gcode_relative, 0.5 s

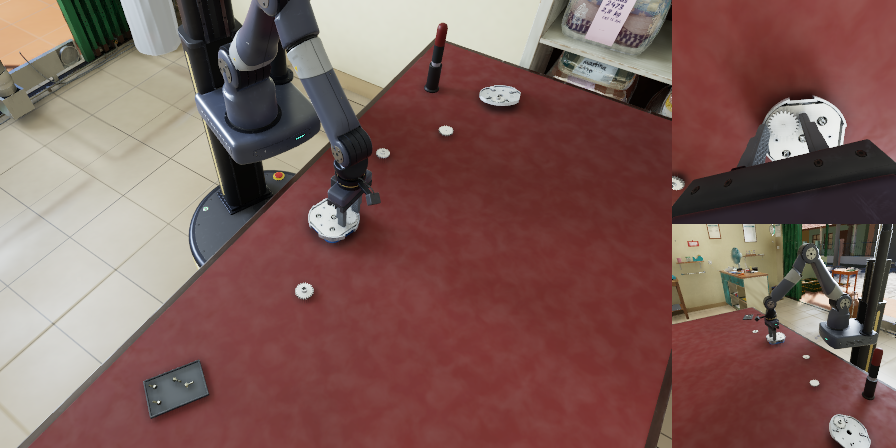R 513 29 41, -1 0 -100, 32 -95 0, 45. Base. Camera 1134 -415 966, -52 34 -78, 55 84 0

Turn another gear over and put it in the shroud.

G91 G1 X4.1 Y-6.4 Z28.3 A-1.0 B1.3 C1.5 S58.1
